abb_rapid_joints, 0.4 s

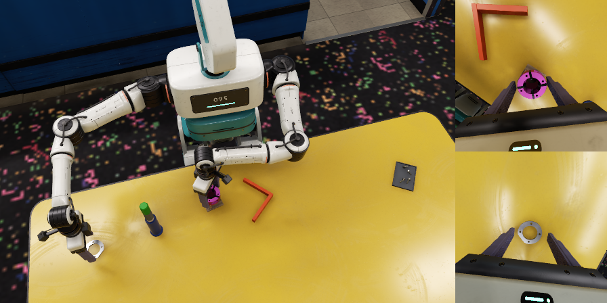R joints 97 69 -105 69 -85 83 -97, 479 -542 35, 0 0 -100, -99 -13 0, 90. L joints 84 -2 -85 91 84 -96 -31, 366 -87 56, 0 0 -100, 83 -55 0, 83. Torso joints 254. Base. Camera 1045 -69 1379, -54 5 -84, 16 99 -5
T_ROB_R: MoveAbsJ [96.8,68.6,-104.8,69.4,-84.5,83.0,-97.2], vmax, fine, tool0;
T_ROB_R: g_MoveTo 89.9;
T_ROB_L: MoveAbsJ [83.8,-1.6,-84.5,91.3,83.9,-95.7,-31.1], vmax, fine, tool0;
T_ROB_L: g_MoveTo 83.1;
Set_torso [253.7];
Set_base [0.0,0.0,0.0];

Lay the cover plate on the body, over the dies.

T_ROB_R: MoveAbsJ [96.1,68.3,-104.9,69.4,-84.5,82.3,-97.0], vmax, fine, tool0;
T_ROB_L: MoveAbsJ [83.9,-1.6,-84.5,91.2,83.9,-95.6,-31.2], vmax, fine, tool0;
Set_base [0.0,0.2,0.0];
